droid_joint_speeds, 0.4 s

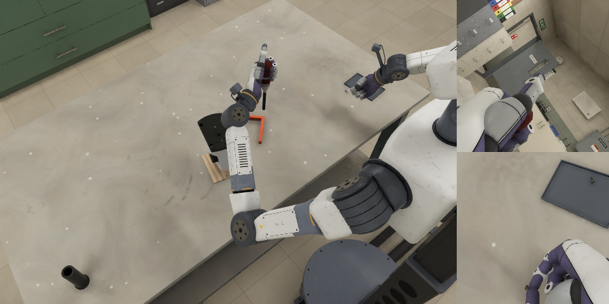R joints 65 77 -97 111 59 -32 140, 507 -304 107, 37 78 -51, 32 -62 -71, 0, tips 18 40 106, 19 53 107, 6 44 68, -10 42 60, -22 40 55. L joints 33 27 -24 102 113 -43 33, 534 22 421, -34 -93 16, -94 33 -11, 0, tips 68 -94 79, 22 -40 78, 5 -38 75, -11 -36 71, -29 -46 74. Torso joints 724. Base. Camera -69 624 1165, 49 -31 -81, -59 -80 -6

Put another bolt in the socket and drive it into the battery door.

[-0.15, -0.08, 0.00, 0.04, 0.03, 0.61, -0.23, 1.00, 0.000, 0.000, 0.000, 0.000, 0.000, 0.000, 0.000, 0.000, 0.000, 0.000, 0.000, 0.000, 0.000, 0.000, 0.000, 0.00, 0.00, 0.00, 0.00, 0.00, 0.00, 0.00, 1.00, 0.000, 0.000, 0.000, 0.000, 0.000, 0.000, 0.000, 0.000, 0.000, 0.000, 0.000, 0.000, 0.000, 0.000, 0.000, 0.000, 0.000, 0.000, 0.000]
